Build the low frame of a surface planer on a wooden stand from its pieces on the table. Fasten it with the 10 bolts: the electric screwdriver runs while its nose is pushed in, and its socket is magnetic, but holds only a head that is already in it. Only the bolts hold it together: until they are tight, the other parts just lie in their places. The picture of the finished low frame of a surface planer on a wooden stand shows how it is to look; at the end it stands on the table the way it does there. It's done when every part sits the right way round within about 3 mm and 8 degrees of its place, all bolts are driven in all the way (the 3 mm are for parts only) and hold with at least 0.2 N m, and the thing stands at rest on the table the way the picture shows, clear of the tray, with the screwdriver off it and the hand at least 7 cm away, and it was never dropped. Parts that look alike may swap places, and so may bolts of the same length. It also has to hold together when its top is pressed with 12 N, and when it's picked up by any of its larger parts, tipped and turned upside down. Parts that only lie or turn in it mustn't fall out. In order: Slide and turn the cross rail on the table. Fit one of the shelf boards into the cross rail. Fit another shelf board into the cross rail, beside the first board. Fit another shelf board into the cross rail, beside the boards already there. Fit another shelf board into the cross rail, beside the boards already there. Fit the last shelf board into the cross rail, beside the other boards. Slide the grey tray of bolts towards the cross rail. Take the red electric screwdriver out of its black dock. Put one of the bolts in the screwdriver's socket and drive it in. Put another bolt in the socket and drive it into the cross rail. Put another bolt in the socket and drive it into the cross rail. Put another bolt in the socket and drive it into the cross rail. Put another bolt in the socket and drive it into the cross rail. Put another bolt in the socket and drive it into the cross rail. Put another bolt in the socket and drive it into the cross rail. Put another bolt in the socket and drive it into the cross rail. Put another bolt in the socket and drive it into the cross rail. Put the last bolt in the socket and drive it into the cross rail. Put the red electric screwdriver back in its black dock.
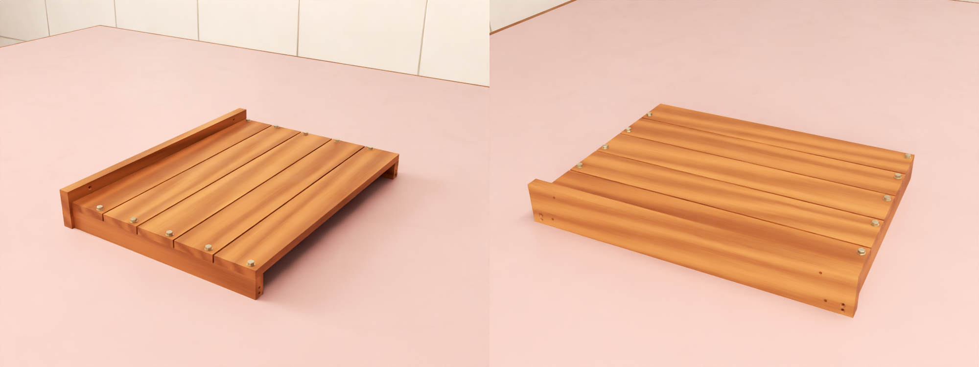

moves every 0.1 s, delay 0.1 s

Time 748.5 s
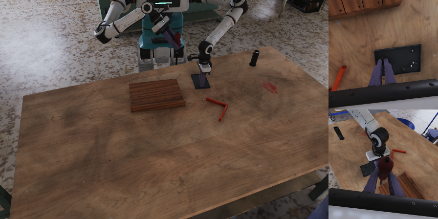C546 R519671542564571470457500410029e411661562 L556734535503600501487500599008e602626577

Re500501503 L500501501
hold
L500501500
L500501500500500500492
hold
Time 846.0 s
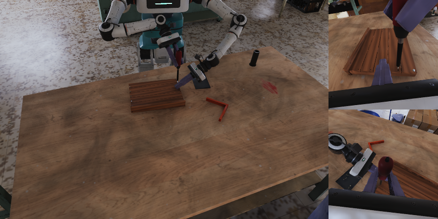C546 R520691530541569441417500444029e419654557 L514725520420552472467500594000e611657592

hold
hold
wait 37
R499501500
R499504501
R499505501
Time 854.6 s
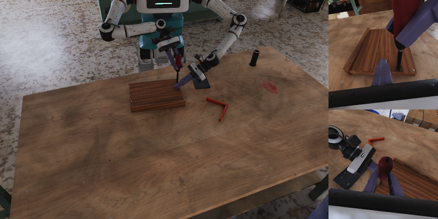C546 R519698530540569440418500443029e418654558 L514725520420552472467500594000e611657592

R499506500
hold
hold
hold
R500506499
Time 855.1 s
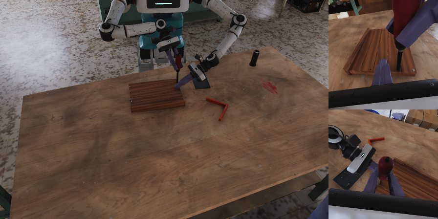C546 R519698530541569440418500443029e418655558 L514725520420552472467500594000e611657592

hold
R499506500
R499506500
hold
hold
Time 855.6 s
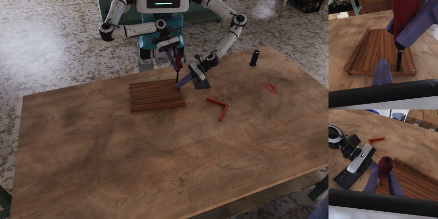C546 R519698530541569440418500443029e418655558 L514725520420552472467500594000e611657592

hold
hold
hold
R500506500
hold
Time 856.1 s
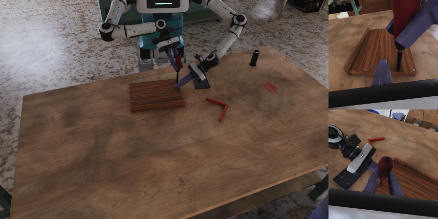C546 R519698530541569441418500443029e418655558 L514725520420552472467500594000e611657592

hold
R499506499
hold
hold
hold
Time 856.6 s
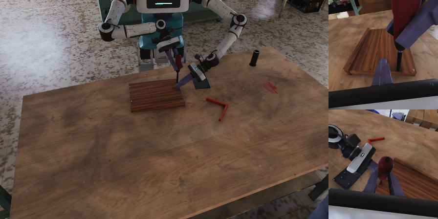C546 R519698530541569441418500443029e418655558 L514725520420552472467500594000e611657592

R500506500
hold
hold
R499506500
R499507500
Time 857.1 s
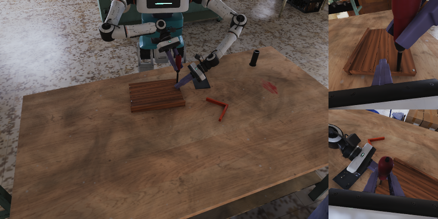C546 R519699530540569441418500443029e418655558 L514725520420552472467500594000e611657592

hold
hold
hold
R500506499
hold
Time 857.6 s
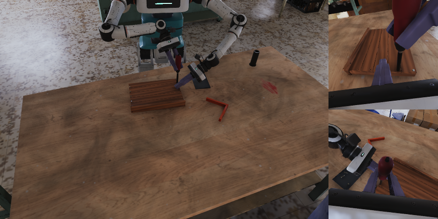C546 R519699530541569440418500443029e418655558 L514725520420552472467500594000e611657592

hold
hold
R499506500
hold
hold
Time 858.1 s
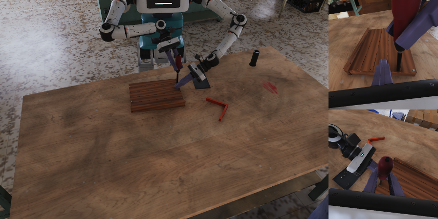C546 R519699530541569441418500443029e418655558 L514725520420552472467500594000e611657592

hold
hold
R499506499
hold
hold
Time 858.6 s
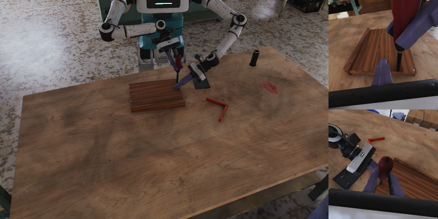C546 R519699530541570441418500443029e418655558 L514725520420552472467500594000e611657592

hold
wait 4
Re506452487
hold
hold
hold
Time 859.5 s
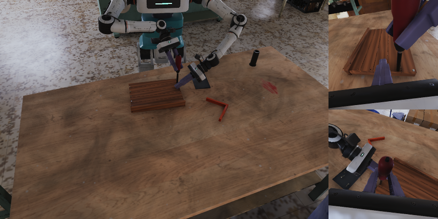C546 R520699530541570441418500443029e419642555 L514725520420552472467500594000e611657592

hold
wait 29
R500504500
R500501500
R500497501
R500495501
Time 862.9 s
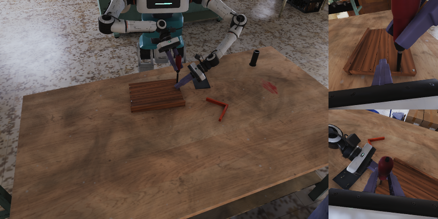C546 R520698530540570441417500443029e419642554 L514725520420552472467500594000e611657592

R500491501
R500488501 L501499500
R500489500 L502495501
R500494500 L502489501
R500495499 L503485501
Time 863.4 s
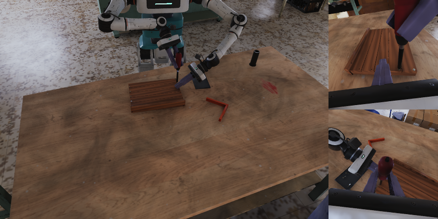C546 R519695531540570441417500444029e419639554 L515724520420552472467500594000e612656592

R500490499 L504482500501499501509e506486501
R500481499 L505481498503496503500
R501471496 L505482495504493505500
R502463491 L505484492506491507500
R503461485 L505484489507489509500
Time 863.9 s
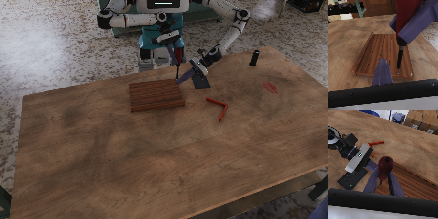C546 R520686530540570441417500443029e419634554 L517715520419550469461495592007e615650594

R502467480 L505484489508487509500
R502476480 L505485489508487509500
R501485484499501499500 L504486488508487510500
R501492489 L505488488508487510500
L507489488508487510500
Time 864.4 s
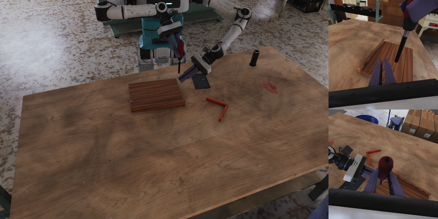C546 R521671520540570441417500444029e419626554 L520706513420542457444473578008e618649597

R500498499 L508490489509487510500
L508491490509487509500
L509492491509487509500
L510492491509487510500
L511492492509488510500
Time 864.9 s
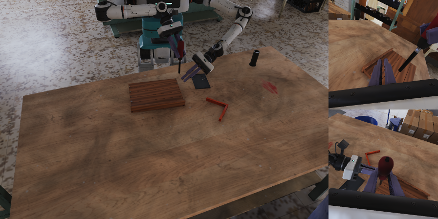C546 R521670519540570441417500444029e419625554 L524701507426537444434450555008e619648599

L511492492509488509500
L510493491510487509500
L511495492510487509500
L513496493509488509500
L513497495509488510500
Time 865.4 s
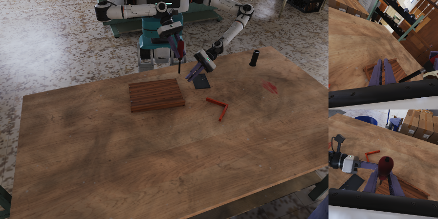C546 R521670519540570440417500444029e419625554 L530697502434536434434430528008e621645600

L513499497510488510500
L513500497510488509500
L513501498510488509500
L513501499511488509500
L513501499511489509500
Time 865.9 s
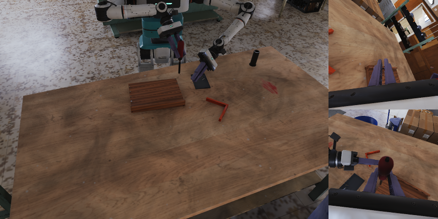C546 R521670519540570440417500444029e419625554 L537696500443538427446416499008e622642602

L512501499510489509500
L513503501510488509500
L513505503511488509500
L512506504511488509500
L511507506511488508500
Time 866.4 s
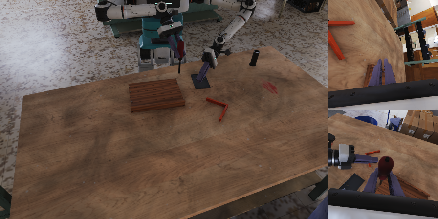C546 R521670519540570441417500444029e419625554 L544698500453545424465411470008e624639603

L511507508511489508500
L510507509511489508500
L511508509511488508500
L511508509511488509500
L511508510511489509500
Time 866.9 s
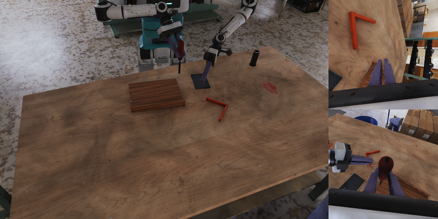C546 R521670519540570441417500444029e419625554 L551702505462554425488417446008e625637605

L509507512512489508500
L508508514512488507500
L507509516512488507500
L507510518512489507500
L506509519512489507500
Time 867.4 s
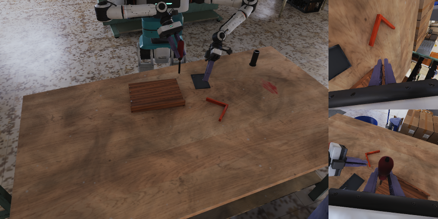C546 R521670519540570441417500444029e419625554 L556706512470566431515432429008e626635608

L505509519513489507500
L505509519513489507500
L505510519512489507500
L504509521513489507500
L503508524514489506500
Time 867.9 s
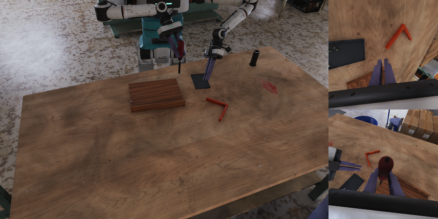C546 R521670519540570441417500444029e419625554 L559712522474577442539453421008e628634611

L501507526513489506500
L500507528513489506500
L500507529514489505500
L499507529514490505500
L498506527514490505500
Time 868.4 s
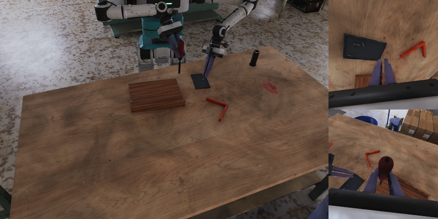C546 R521670519540570441417500444029e419625554 L560716537475587458560480423008e629634615

L498508524512491504500
L498512520509493503500
L499516514507495502500
L500516507
L501515502501499501500
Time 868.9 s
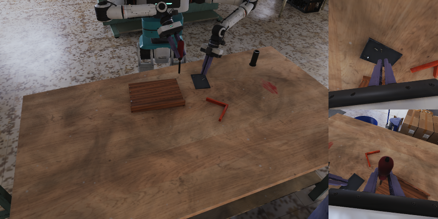C546 R521670519540570440417500444029e419625554 L560722549475593472572499431008e629635616

L501511501
L501506500
hold
L500501500
hold
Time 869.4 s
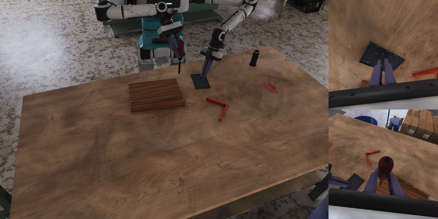C546 R521670519540570440417500444029e419625554 L560727549474593473573500432008e629636615

hold
hold
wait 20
L499501500e499497496
L499504500
R500499500 L500507499500501500500
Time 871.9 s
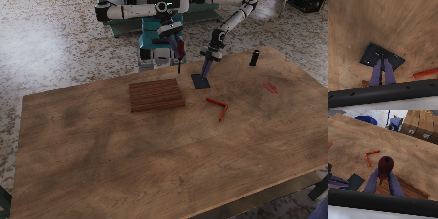C546 R521670519540570441417500444029e419626554 L560727549474593473573500432008e629636615

L500510500
L499510501
L500508501
L501506500
L501505500
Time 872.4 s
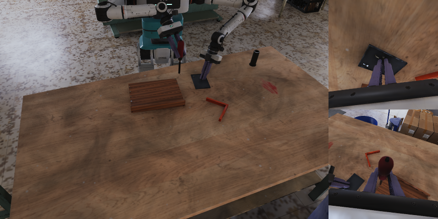C546 R521670519540570440417500444029e419626554 L560732549474593473572500431008e628637613

L500503500
hold
L500502500500500500492
hold
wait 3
L499502500
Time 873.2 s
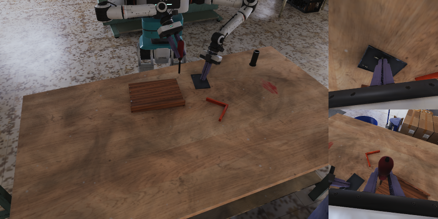C546 R521670519540570440417500444029e419626554 L560733549474593473572500431000e628637613

hold
L500501500
L500499500
L500497500
L500494500
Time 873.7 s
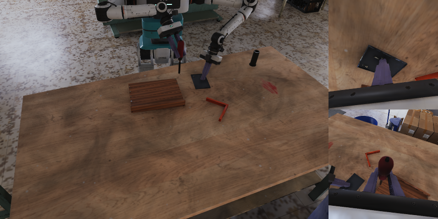C546 R521670519540570441417500444029e419626554 L560733549474593473572500431000e628637613

L500493500
L500493500
L500494500
hold
L500499500
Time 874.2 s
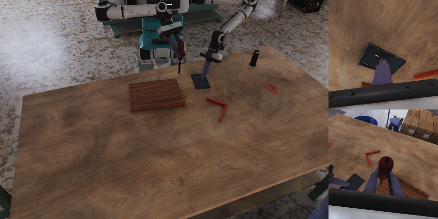C546 R521670519540570440417500444029e419626554 L560729549474593473572500431000e629636614

hold
hold
hold
hold
hold
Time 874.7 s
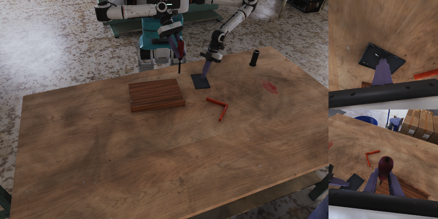C546 R521670519540570440417500444029e419626554 L560729549474593473572500431000e629636614

hold
hold
hold
L500500500500500500514
L500500500500500500511
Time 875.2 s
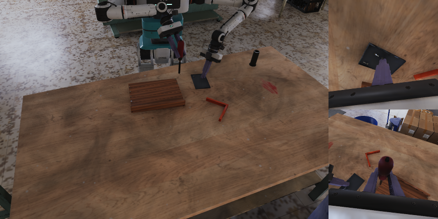C546 R521670519540570441417500444029e419626554 L560729549474593473572500431000e629636614

hold
hold
hold
hold
hold
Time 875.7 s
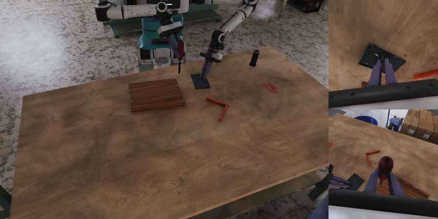C546 R521670519540570441417500444029e419626554 L560729549474593473572500431011e629636614

hold
hold
L501497500
L501492500
L500488500
L500487500
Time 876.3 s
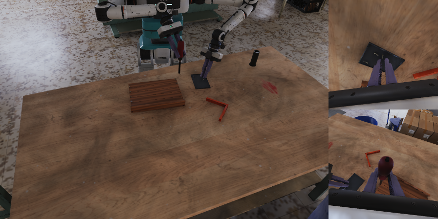C546 R521670519540570441417500444029e419626554 L560727549474593473572500431011e629636615

L500490500
L500494500
L500497500
hold
hold
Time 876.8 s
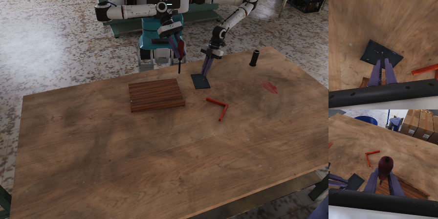C546 R521670519540570441417500444029e419626554 L560723549474593473572500431011e629635616

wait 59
R500500500500499500500 L499499500501501499500
R501500501500498500500 L499499500502502498503
R501499501500495500500 L500499500503503496500
R501499501500491500500 L499498500505505494500
R501500501501487500500 L498497500507507492500
R502500501501484500500 L498497499508509490495
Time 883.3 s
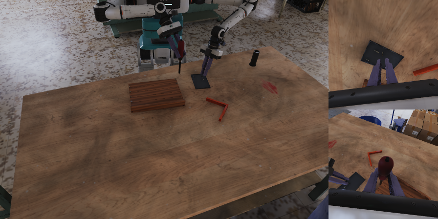C546 R521670519544570444422500438029e416626555 L560722549478595479569500427014e628634611

R502499502500483500500 L499497499508509490500
R502499503500482500500 L499498500508508491500
R501499502500483499500 L500502500507507492504
R501499502500486499500 L500507499505505494500
R501499502499489500500 L500512500503503496500
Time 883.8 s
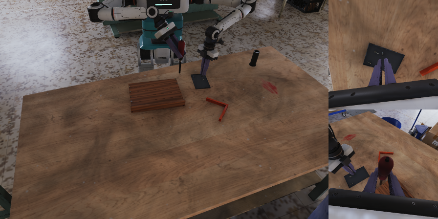C546 R522670520560570462446501416029e408628557 L559722549493600495556500417008e620631596

R501498501499493500500 L501514500e495502492
R500498500500496500500 L501512500
L499508500500500500500
L499505500
hold
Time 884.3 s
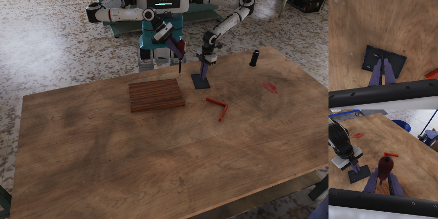C546 R523670520564570469457500410029e406629558 L559728549497600499554500416008e617632592

hold
hold
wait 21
L500501500
L500503501
L500505501500499500500
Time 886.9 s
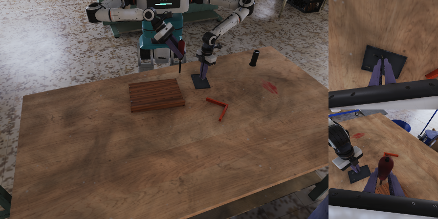C546 R522670520564570469457500410029e406629558 L559729549497600498554500416008e617633592

L500507500
L500509499500499500500
L501509499
L500507500499499500500
L499506500
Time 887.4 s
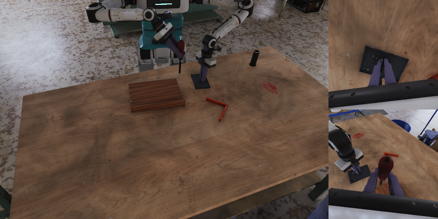C546 R522670520564570469457500410029e406629558 L559733548497600498556500417008e616635591

L500504501
L500502501
hold
L500503501501500500492
hold
hold
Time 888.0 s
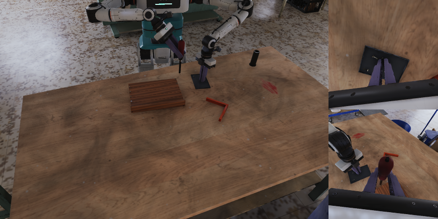C546 R522670520564570469457500410029e406629558 L559734549497600498556500417008e616635591

hold
hold
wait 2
L500502500
L500500500
L500498500
